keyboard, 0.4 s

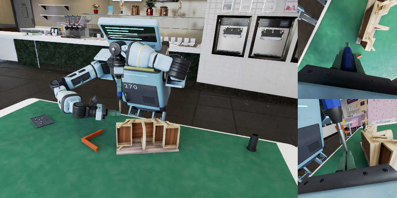R -153 492 981, 96 16 21, 21 0 -98, 2. L -144 344 983, 0 100 0, 12 0 -99, 28. Base. Camera 1386, 1 38 93, 100 -3 0

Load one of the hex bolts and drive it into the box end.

R> z4 L> x28
